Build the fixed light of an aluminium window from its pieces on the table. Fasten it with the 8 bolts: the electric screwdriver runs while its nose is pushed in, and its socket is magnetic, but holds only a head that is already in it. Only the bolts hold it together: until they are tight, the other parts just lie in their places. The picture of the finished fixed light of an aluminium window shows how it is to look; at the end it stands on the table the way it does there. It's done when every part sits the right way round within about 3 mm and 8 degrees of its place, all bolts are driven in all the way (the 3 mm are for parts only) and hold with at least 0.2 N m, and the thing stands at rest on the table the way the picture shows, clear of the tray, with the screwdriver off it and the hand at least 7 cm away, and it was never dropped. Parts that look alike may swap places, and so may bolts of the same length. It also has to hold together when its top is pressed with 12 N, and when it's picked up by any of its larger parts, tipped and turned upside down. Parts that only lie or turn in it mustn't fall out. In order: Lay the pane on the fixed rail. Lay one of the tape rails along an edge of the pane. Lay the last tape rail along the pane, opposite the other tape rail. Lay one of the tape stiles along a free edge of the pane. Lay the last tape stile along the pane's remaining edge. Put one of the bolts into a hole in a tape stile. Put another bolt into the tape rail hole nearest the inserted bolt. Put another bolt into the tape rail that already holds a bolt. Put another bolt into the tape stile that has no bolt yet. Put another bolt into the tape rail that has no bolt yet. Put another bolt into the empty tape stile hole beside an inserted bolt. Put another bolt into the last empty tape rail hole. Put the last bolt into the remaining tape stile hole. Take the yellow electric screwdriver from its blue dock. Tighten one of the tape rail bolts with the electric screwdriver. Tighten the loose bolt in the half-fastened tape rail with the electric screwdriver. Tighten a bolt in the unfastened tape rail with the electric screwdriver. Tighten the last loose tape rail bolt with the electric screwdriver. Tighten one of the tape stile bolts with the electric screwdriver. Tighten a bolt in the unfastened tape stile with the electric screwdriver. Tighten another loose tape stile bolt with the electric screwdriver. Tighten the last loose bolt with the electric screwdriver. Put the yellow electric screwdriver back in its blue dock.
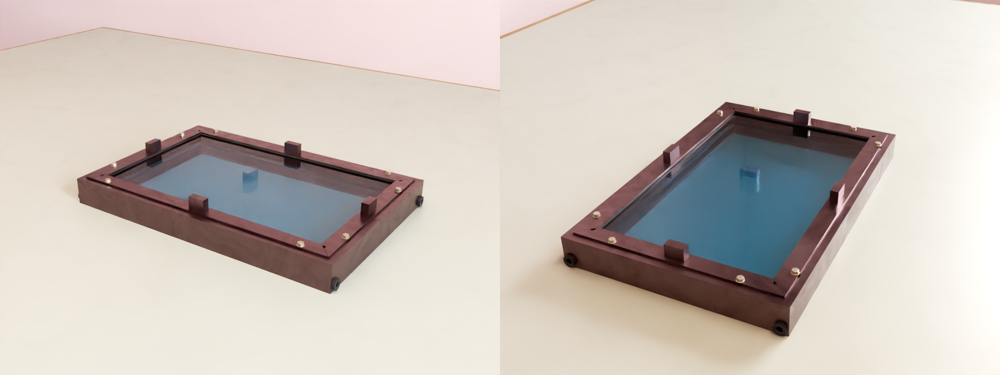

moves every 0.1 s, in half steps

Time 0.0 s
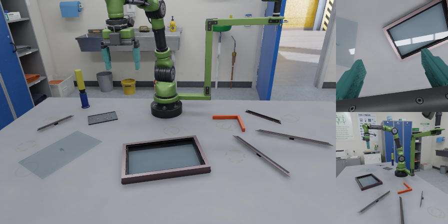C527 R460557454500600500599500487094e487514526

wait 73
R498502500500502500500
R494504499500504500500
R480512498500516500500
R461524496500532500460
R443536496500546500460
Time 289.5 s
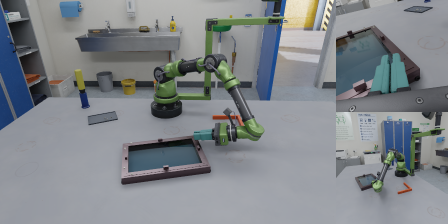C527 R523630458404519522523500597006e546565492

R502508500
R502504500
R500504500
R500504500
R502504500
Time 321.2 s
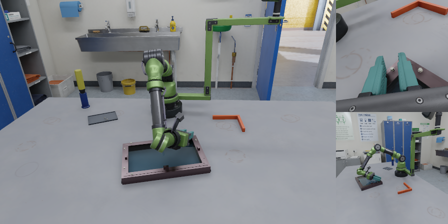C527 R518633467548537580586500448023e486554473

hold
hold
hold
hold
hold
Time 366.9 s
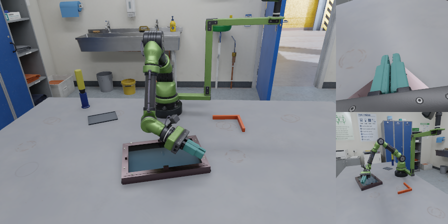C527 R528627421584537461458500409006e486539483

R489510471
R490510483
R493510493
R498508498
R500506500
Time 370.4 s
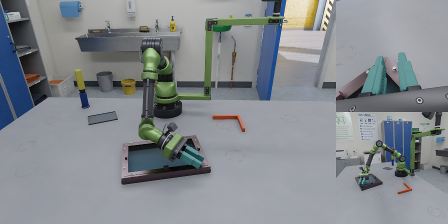C527 R526632418584537461458500409023e485544479

hold
hold
hold
hold
hold
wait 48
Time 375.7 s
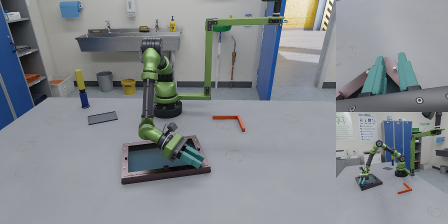C527 R526632418584537461458500409023e485544479

R498492500
R496484500
R490486501
R478488503502500504537
R455486507507502507500
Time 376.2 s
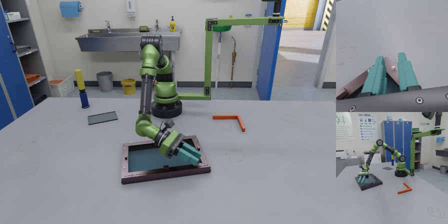C527 R522629418583539461457501410024e484542481

R431484514509502509500
R418486520511502509500
R412490522513504511500
R410490524513504511500
R410488526511502511500
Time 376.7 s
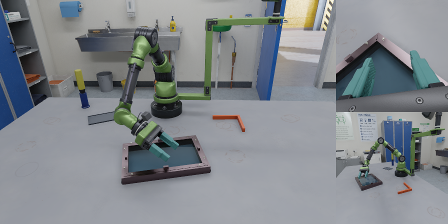C527 R499625424578551464454507411060e479536487

R413490528512502513500
R415490530512504513500
R415490532512504513500
R416488536513504511500
R418490540513504511500
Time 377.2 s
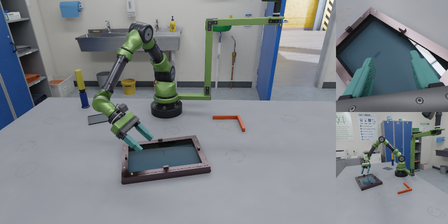C527 R475622434570564468450512414060e473532493

R422490543512504513500
R425490545512504513500
R425490547512506513500
R423490551512506513500
R424490553512504513500
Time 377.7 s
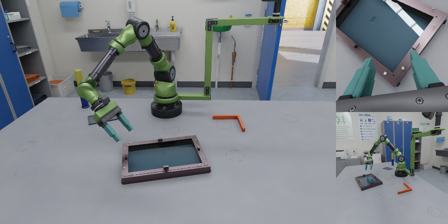C527 R456620446561574471444514418060e470529499

R425488551510504513500
R429486548510506513500
R432486552511506511500
R434486554511506511500
R436486556510506513500
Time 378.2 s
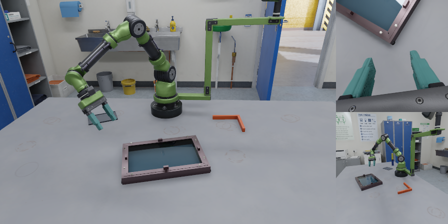C527 R436616461551583476438516423060e466527504

R436488560510506513500e495496511
R437490564512506513500
R439490565512506513500
R440486569510506513500
R442482571510506513500
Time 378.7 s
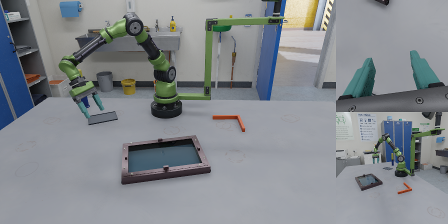C527 R417612481537591483431515429060e464526508

R444482575510506515500
R447482583510506515500
R449484584510506513500
R447486585508506513500
R450488586508506513500
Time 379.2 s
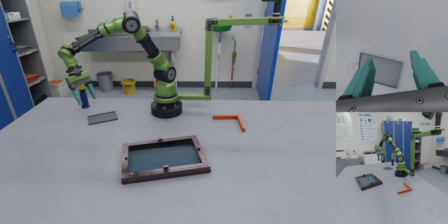C527 R402607505524596489425511435060e461524514

R452488586510508513500
R452486590510508515500
R454486592508506515500
R456486594508506513500
R459486595508508513500
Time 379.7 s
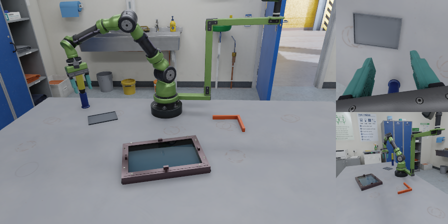C527 R390603530511599495420506441060e457524519

R463486597508508515500
R467486594508506513500
R473488578505506511500
R480492557505504507500
R490500531502502504500
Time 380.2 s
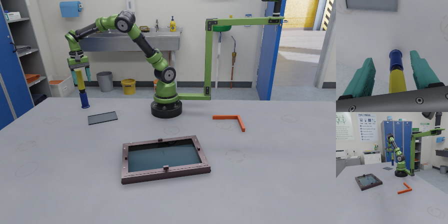C527 R383600551501600500416501445060e453525525

R497506512
R500506504
hold
hold
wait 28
R500500500500498502500
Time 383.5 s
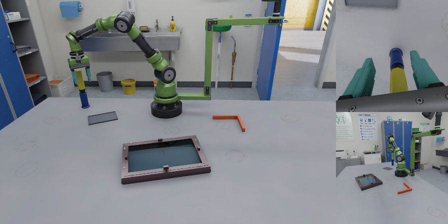C527 R383601552500600500416500445060e453525525

R499502506500496502500
R496506515500490500500
R491514527500480498500e478514501
R486518536500474500500e470520499
R479518543500478500500e464526502
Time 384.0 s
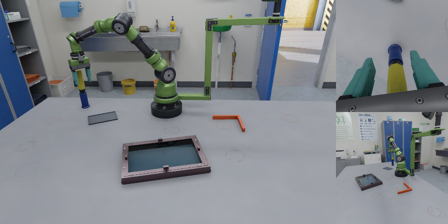C527 R381604558500600500425500434060e449527526

R473516541500484500500e458530505
R468510536e458534505
R471504528e464532502
R480502516
R491502509e488512497
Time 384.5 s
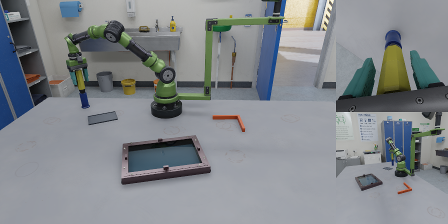C527 R374606566500600500430500429060e439535527

hold
hold
hold
R500500498500500500460
R500500500500500500460
R500500500500500500460
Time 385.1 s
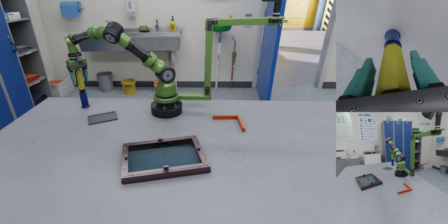C527 R373607567500600500430500429056e438536527

R500500500500500500460
R500500500500500500460
hold
hold
hold
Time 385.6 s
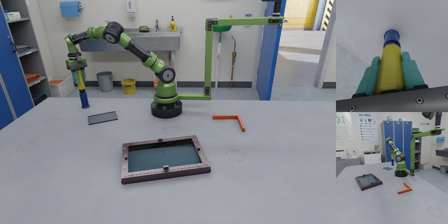C527 R373606566500600499430499429034e438536527

hold
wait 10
R502490504
R503478506500500500500e504498496
R503462506500500502500e505498491
R502448500498500504500e509496489
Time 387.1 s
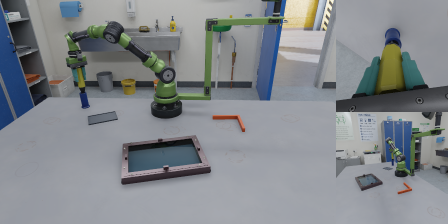C527 R374602567499600499430499429034e439536526

R504442500499500506500
R504442502499500506500e516486500
R506444501497500506500
R510448501497500506500
R510458503497500506500
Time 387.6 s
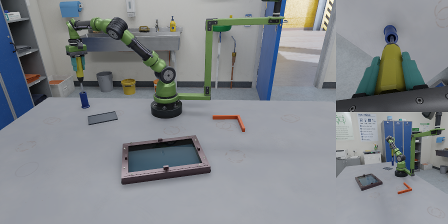C527 R375587567493600497430493429034e444531526

R506470503497500506500
R504484502
hold
hold
hold
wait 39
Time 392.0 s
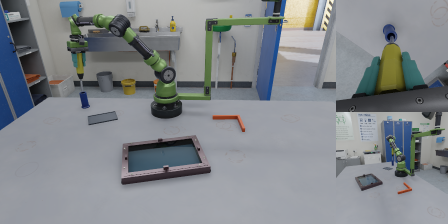C527 R376584568490599496430490429034e446529527

R502490498
R502480496
R505478477500498500500
R509484455500494500500
R513496434502492498500
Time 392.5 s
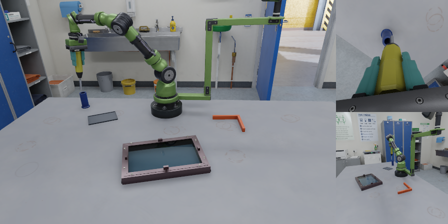C527 R378580560491599496432491427034e449527525

R517506420502492498500
R524508409502490500500e543488457
R529508406502490498500
R532508408500490498500
R532506412500490498500
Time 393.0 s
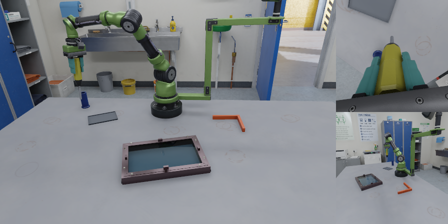C527 R385583535492600497439493421034e462524514

R534504412502490498500
R538506411502490498500
R540508411500490498500
R540508415500490498500e542498477
R545504418502490498500
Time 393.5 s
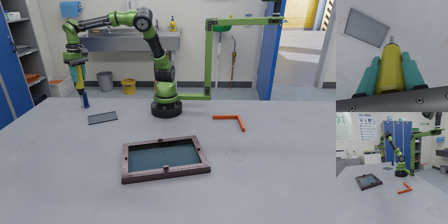C527 R396586511494600497447495415034e475522508

R552502424502490498500
R554504423500490498500
R551506420500490498500
R555506417502488498500
R559504419502488498500
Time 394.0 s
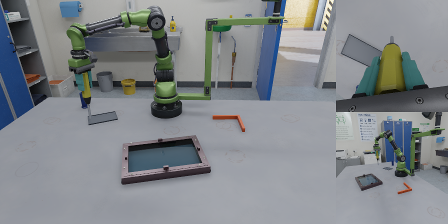C527 R411588488496600498456497410034e487521506

R562504422500490498500
R562504428500490498500
R562504428500490498500e537508486
R566504426500490498500
R570506425502490498500
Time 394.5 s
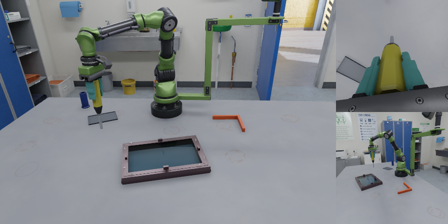C527 R428589467498600499465498406034e498523503

R574506425502490498500
R574508427500490498500
R573512431500490498500
R564516442500492498500
R553518456500494498500
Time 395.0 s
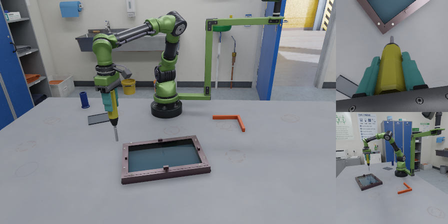C527 R447593449499600499473499404034e506526499

R535516474500496498500
R517512488
R506508497
hold
hold
hold
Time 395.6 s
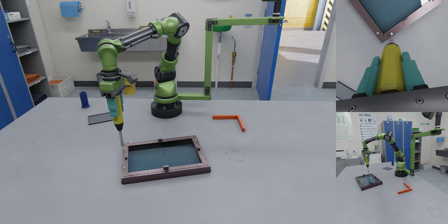C527 R451596447500600499474499403034e509528498

hold
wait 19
R502498498
R506500497
R510502497
R512504497
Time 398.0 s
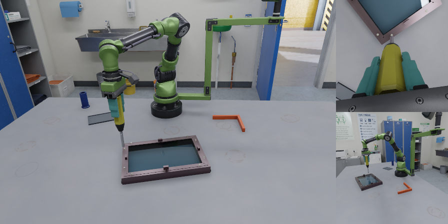C527 R452597446500600499474499403034e509528498

R510504497
R506502497
R502500498
R500502500
R498502500
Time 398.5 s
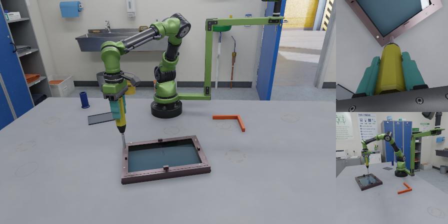C527 R453598446500600499474499403034e510528497

R498504500
hold
R502502502
R502500502
hold
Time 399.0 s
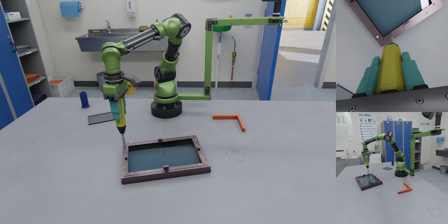C527 R453599446500600499474499403034e510528497

hold
R502500502
R502500504
hold
hold
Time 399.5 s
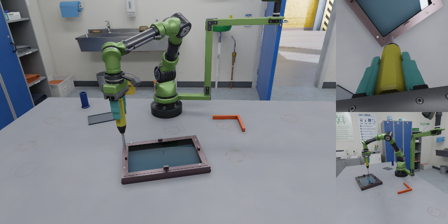C527 R453599446499600498474498403034e511528498

hold
hold
R500500500
hold
hold
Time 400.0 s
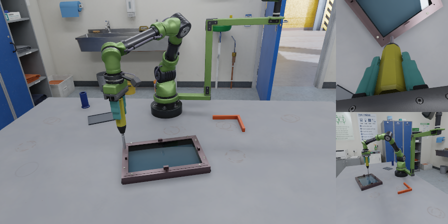C527 R453599446500600499474499403034e510528498

hold
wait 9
R498500502
hold
hold
R500498504
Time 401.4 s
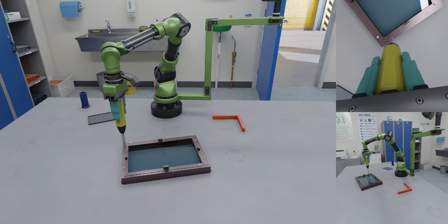C527 R453599446500600499474499403034e510528498

hold
hold
hold
R500496498502500500500
hold
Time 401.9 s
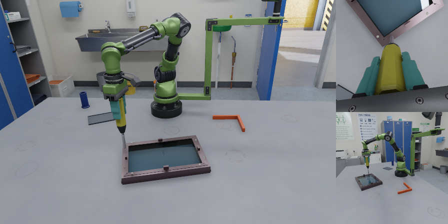C527 R453599446500600499474499403034e510528498

R500498498
R500498498
hold
hold
hold
